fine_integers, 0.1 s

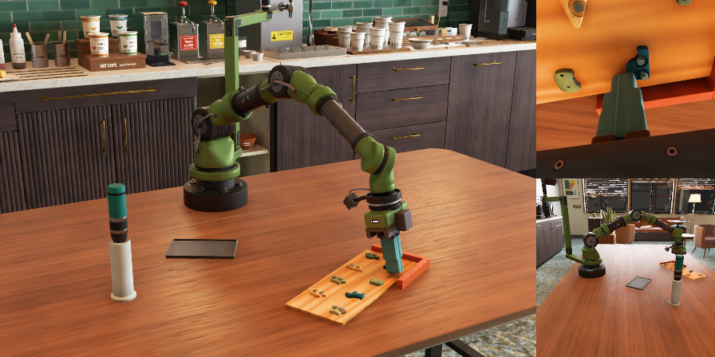R 516 -330 28, 20 -6 -98, 32 95 0, 0. Camera 664 -1599 605, -29 91 -30, 95 31 0
51633,-32957,2796,4705,28935,-466,0

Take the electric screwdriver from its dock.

51599,-32921,3096,4704,28935,-464,39
